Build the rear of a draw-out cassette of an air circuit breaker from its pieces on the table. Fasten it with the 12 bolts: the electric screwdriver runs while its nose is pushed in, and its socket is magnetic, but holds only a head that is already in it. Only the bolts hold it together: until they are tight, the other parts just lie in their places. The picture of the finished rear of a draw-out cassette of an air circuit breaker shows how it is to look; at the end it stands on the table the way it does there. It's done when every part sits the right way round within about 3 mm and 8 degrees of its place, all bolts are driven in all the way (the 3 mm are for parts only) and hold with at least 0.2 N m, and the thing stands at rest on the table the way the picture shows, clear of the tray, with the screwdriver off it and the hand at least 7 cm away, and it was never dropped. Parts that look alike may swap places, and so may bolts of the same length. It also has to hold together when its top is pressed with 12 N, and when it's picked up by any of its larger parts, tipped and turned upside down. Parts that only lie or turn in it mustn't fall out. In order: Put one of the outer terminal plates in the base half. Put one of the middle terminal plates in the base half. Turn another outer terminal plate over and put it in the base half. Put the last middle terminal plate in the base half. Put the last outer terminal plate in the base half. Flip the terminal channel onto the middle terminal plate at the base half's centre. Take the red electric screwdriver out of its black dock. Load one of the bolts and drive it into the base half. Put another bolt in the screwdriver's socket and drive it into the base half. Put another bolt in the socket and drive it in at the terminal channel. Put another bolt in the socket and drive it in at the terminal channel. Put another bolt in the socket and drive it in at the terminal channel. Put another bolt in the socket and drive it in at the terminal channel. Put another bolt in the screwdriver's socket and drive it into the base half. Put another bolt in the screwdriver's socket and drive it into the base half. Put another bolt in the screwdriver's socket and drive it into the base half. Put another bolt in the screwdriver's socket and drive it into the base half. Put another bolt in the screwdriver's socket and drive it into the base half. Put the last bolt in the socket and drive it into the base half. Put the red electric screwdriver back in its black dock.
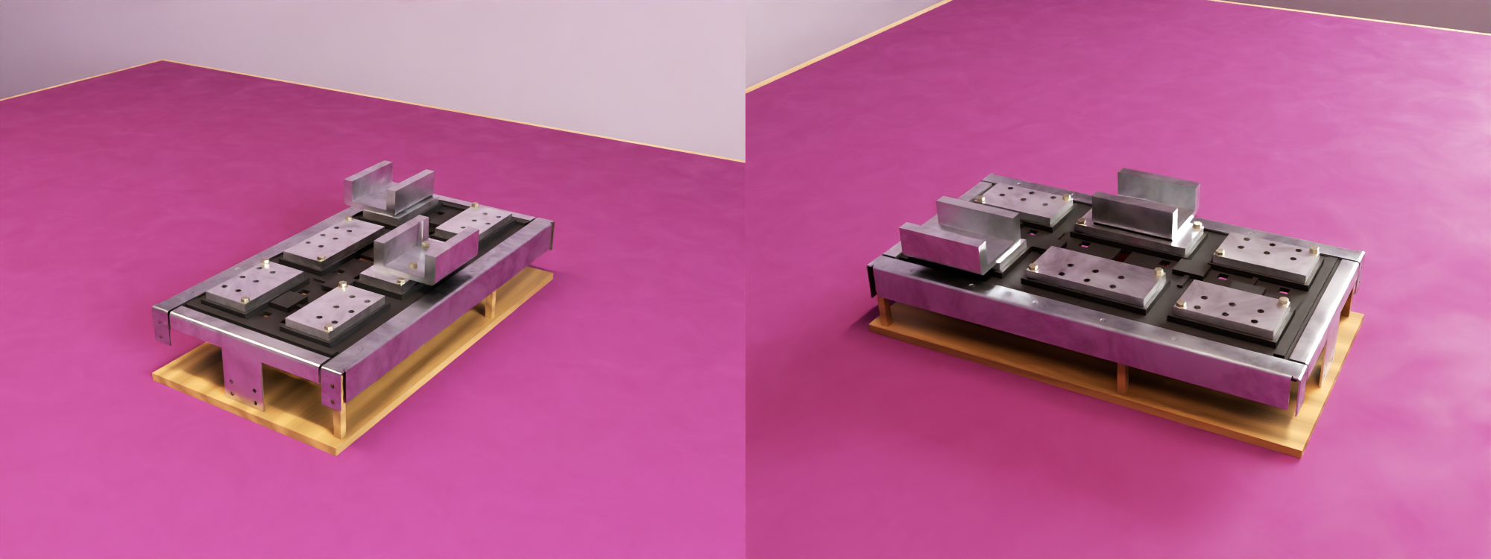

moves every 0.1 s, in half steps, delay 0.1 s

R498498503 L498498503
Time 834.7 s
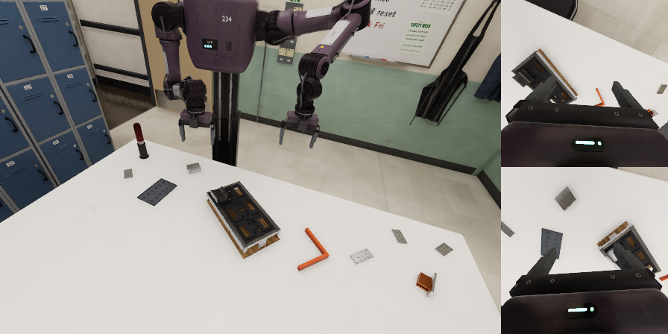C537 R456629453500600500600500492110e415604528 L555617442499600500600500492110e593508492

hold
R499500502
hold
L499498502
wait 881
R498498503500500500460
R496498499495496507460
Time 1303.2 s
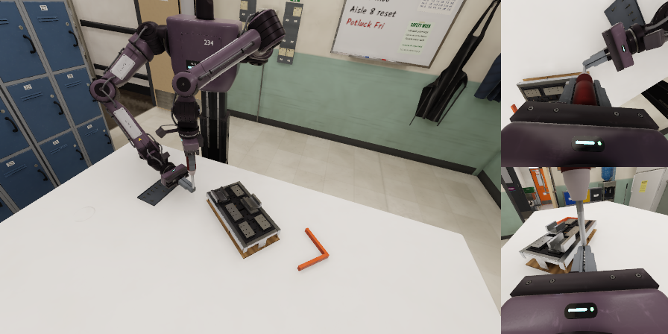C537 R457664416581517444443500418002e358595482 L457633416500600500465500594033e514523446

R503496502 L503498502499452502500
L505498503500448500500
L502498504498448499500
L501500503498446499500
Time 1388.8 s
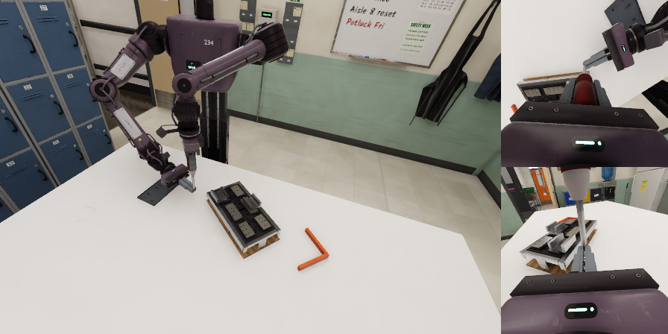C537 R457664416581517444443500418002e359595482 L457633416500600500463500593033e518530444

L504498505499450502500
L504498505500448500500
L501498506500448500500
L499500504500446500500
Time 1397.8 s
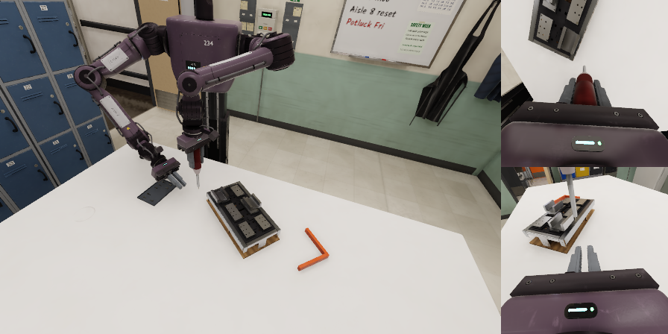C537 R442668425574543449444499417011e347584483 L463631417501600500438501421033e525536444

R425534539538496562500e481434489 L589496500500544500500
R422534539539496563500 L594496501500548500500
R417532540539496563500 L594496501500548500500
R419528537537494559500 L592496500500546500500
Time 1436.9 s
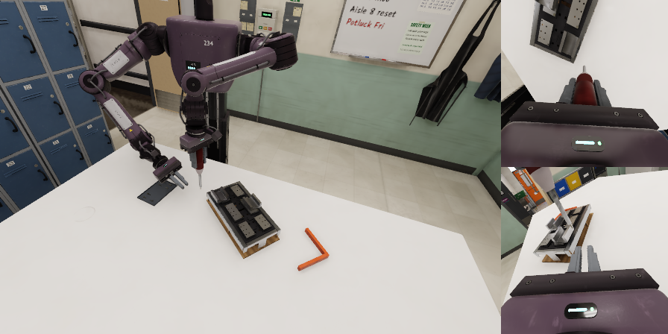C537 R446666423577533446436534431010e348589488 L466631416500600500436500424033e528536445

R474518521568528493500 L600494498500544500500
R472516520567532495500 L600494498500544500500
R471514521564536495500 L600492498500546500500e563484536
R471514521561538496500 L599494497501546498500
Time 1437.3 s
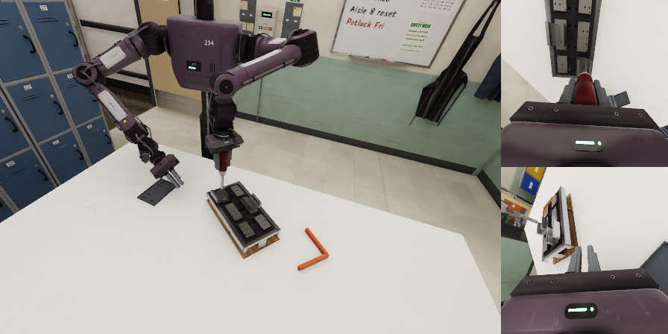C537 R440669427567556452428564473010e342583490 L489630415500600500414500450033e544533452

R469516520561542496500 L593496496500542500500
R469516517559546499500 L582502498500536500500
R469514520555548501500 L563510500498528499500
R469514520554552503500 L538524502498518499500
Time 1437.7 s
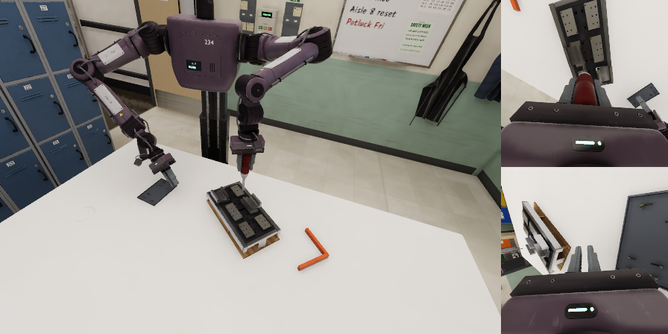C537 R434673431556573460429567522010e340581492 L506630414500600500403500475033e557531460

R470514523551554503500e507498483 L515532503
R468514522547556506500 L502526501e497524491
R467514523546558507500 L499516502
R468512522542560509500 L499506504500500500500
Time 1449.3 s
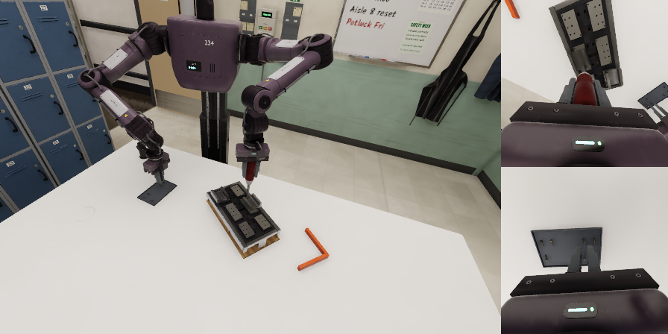C537 R412681445500600500538500592010e352587480 L511638414500600500401500483033e559536461

R499524502498502499500 L498504503
R499520502 L499506502
R500514500 L499506502
R502510501500500500500 L501506503
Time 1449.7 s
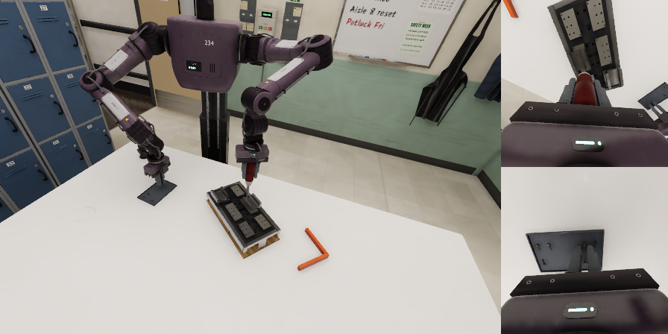C537 R412686445500600500539500592010e353588481 L511639414500600500401500483033e559536460

R501508503 L501504503
R501506503500500500490 L501502503
L499500502
hold
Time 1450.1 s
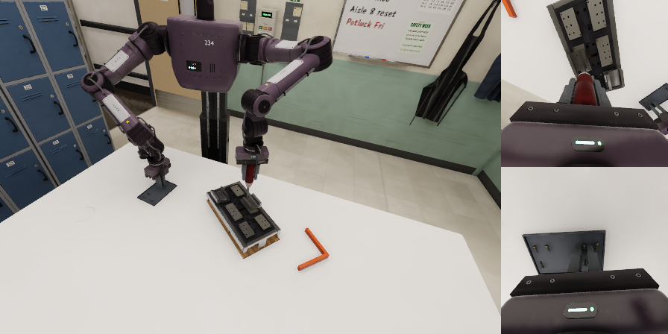C537 R412688445500600500539500592010e354589481 L511641414500600500401500483033e559537460

L499498502
L501498503
hold
L498496503
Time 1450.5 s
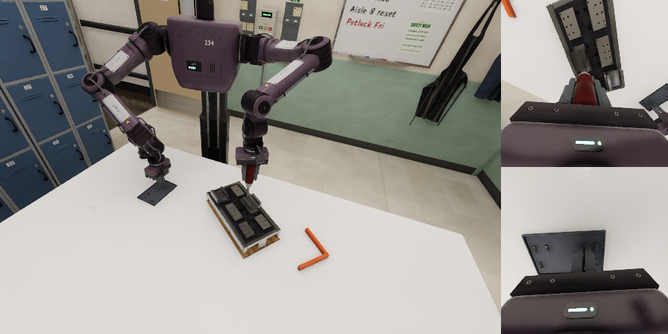C537 R412688445500600500539500592002e354589481 L511641414500600500401500483033e559537460

hold
hold
L499498502
L500498500
L502496501
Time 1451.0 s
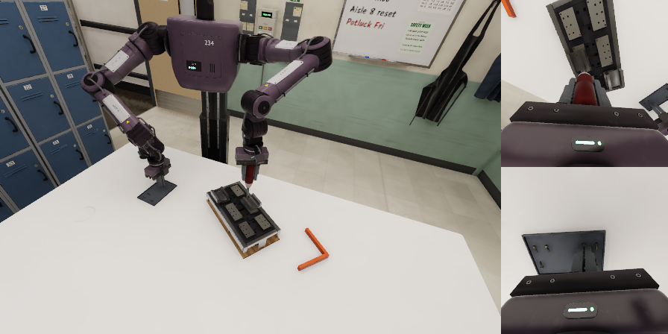C537 R412688445500600500539500592002e354589481 L511642414500600500401500483033e559538460

L501496506
L499498504
L499500502
hold
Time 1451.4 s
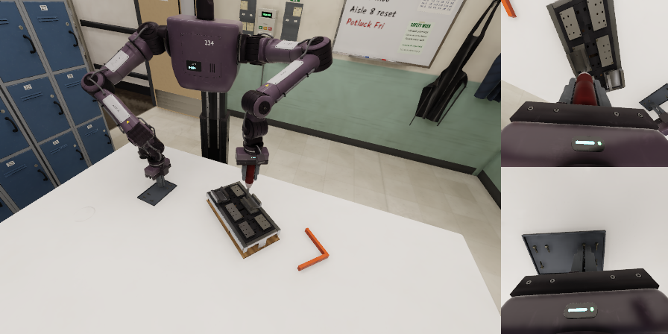C537 R412688445500600500539500592002e354589481 L511642414500600499401500483033e559538460

hold
hold
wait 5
L498498503
R499496502
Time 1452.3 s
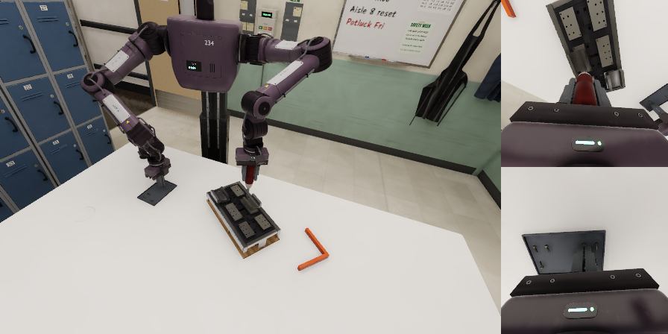C537 R412688445500600500539500592002e354589481 L511642414500600500401500483033e559538460

R498494503 L499500502
R499492502
R499490502 L501498503
R501488503 L501498503
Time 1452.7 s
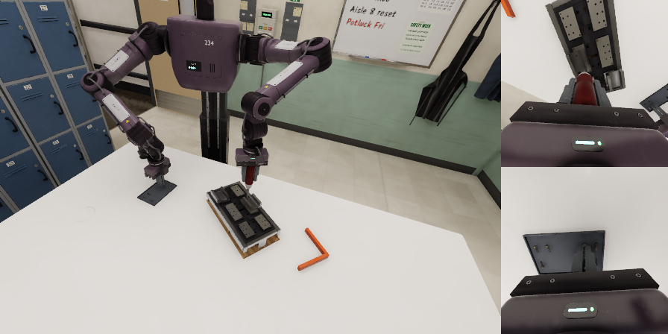C537 R412688445500600500539500592002e354589481 L511643413500600500401500483033e559538460

R501486503
R500486500 L499498504
R500488500
R499488502 L498498503
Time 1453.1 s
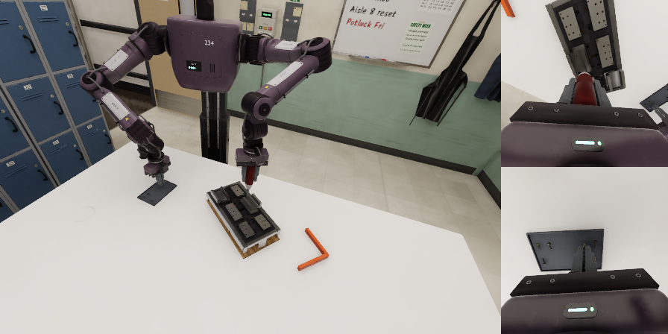C537 R412685445500600500539500592002e353588481 L511643414500600500401500483033e559538460

R499488502 L498500503
R499488502 L499502504
R498490503 L501506506
L503510507
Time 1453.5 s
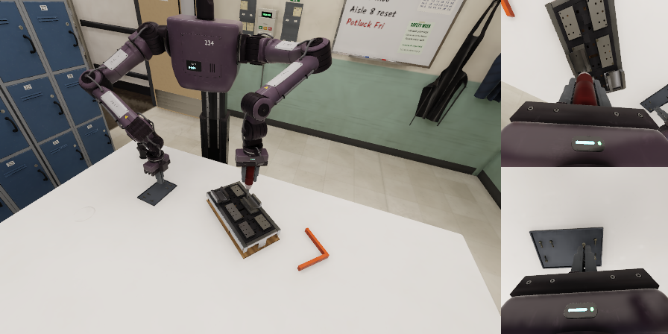C537 R412682445500600500539500592002e352587481 L511643414500600499401500483033e559538460

hold
hold
L502506504
hold
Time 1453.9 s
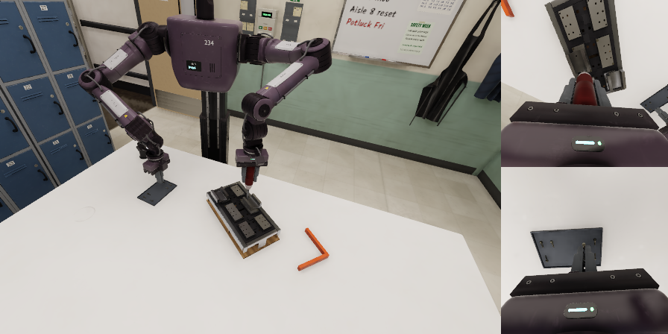C537 R412682445500600500539500592002e352587481 L511644414500600499401500483033e559539460

L501506506
hold
hold
L501506506
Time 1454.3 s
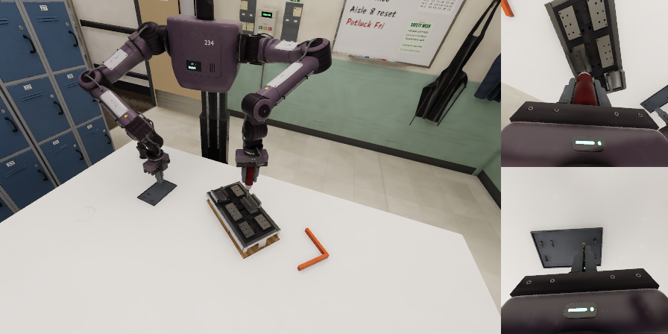C537 R412682445500600500539500592002e352587481 L511644414500600499401500483033e559539460

hold
hold
L501508506
hold
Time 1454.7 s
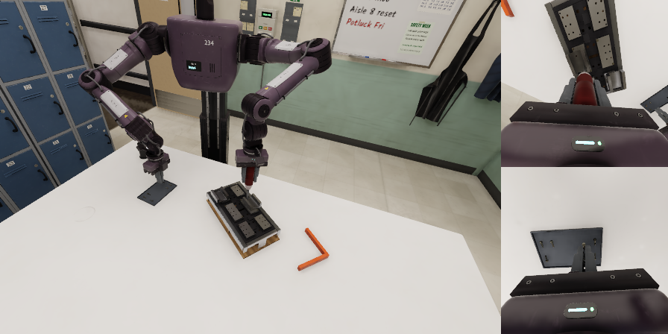C537 R412682445500600500539500592002e352587481 L511644414500600499401500483033e559539460

hold
hold
hold
hold
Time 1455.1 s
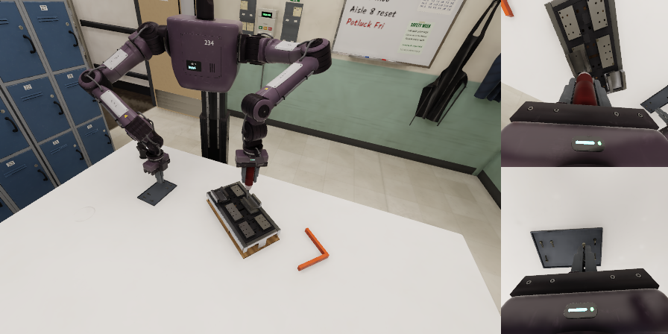C537 R412682445500600500539500592002e352587481 L511644414500600499401500483033e559539460

hold
hold
hold
L501508506
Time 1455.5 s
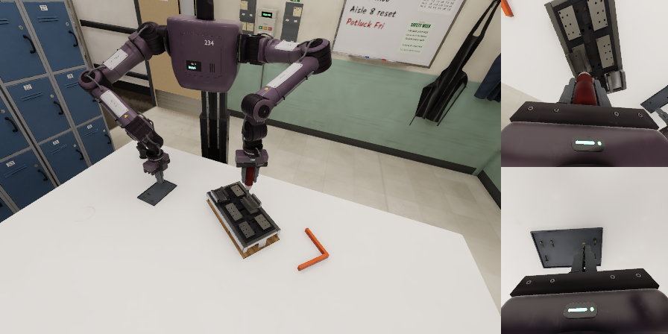C537 R412682445500600500539500592002e352587481 L511644414500600499401500483033e559539460

hold
hold
hold
hold
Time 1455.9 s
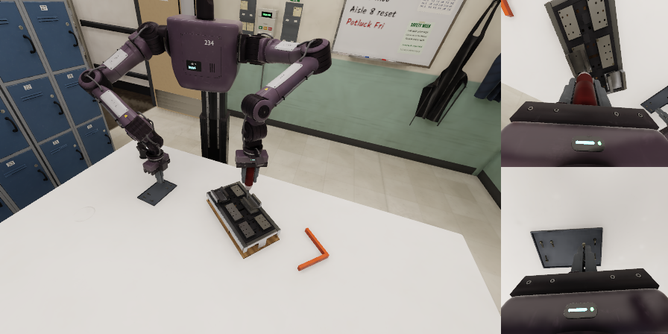C537 R412682445500600500539500592002e352587481 L511645414500600499401500483033e559539460

hold
hold
hold
hold
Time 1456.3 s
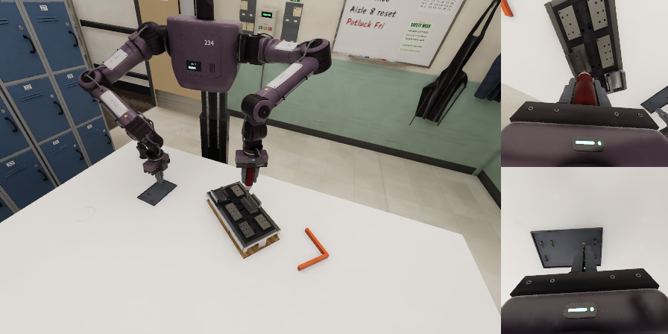C537 R412682445500600500539500592002e352587481 L511645414500600499401500483033e559539460

hold
hold
L501506506
hold
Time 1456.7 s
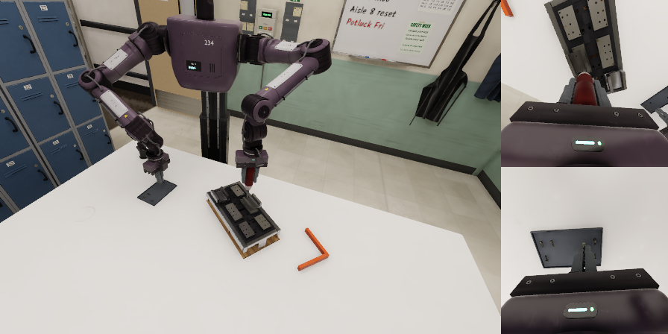C537 R412682445500600500539500592002e352587481 L511645414500600499401500483033e559539460

hold
L501508506
hold
hold
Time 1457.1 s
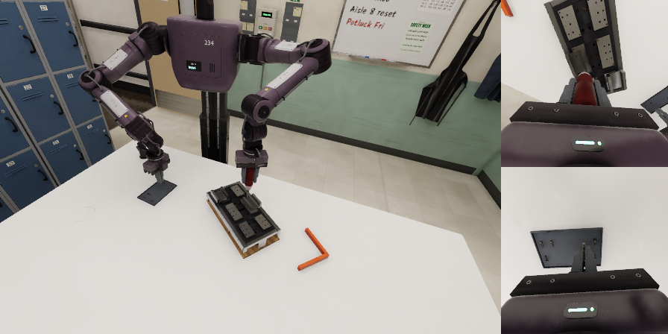C537 R412682445500600500539500592002e352587481 L511645414500600499401500483033e559539459

hold
hold
hold
hold
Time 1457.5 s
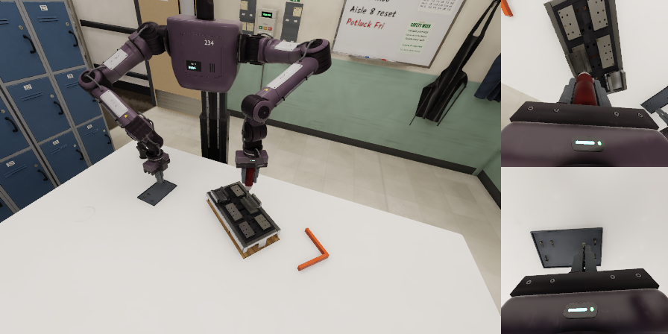C537 R412682445500600500539500592002e352587481 L511645414500600499401500483033e559539459

hold
hold
hold
L501506506
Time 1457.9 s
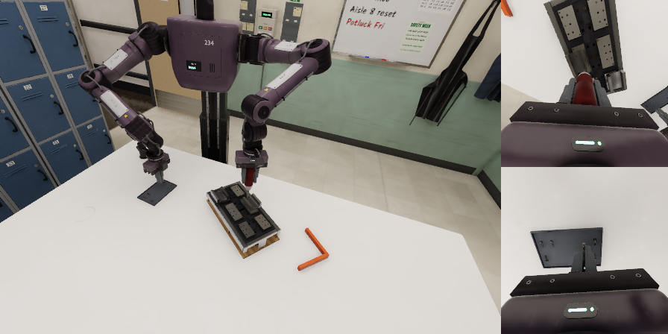C537 R412682445500600500539500592002e352587481 L511645414500600499401500483033e559539459

hold
L501506506
hold
hold
